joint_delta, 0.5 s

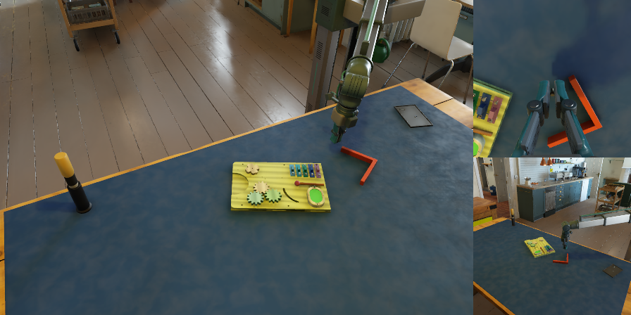R joints 48 82 202 202 -4 -86 -47, 600 -634 72, -11 0 -99, 1 100 0, 6. Torso joints 693. Base. Camera 1315 -1388 872, -66 33 -67, 45 89 0

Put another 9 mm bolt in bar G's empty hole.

R574505529529597621638501 B500500500
